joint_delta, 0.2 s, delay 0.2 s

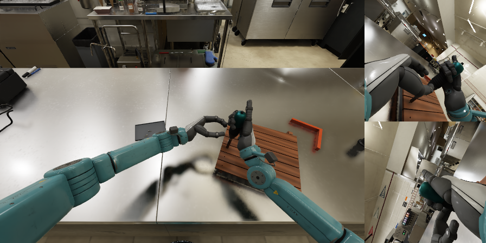R joints 12 33 -35 103 -116 -27 -112, 517 -143 230, 45 79 41, 87 -50 0, 0, tips 66 96 78, 20 29 80, 5 25 66. L joints 53 7 -74 56 -3 31 139, 506 -147 150, -34 -94 6, -94 34 0, 33, tips 16 -28 122, 21 -73 124, 4 -79 124. Torso joints 297. Base. Head 0 48. Camera 151 0 590, 67 0 -74, 0 -100 0

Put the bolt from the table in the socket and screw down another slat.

R498499504503504506494500t498500502i501500489m501504494 L491463505490502482484511t499505501i500499501m500502501
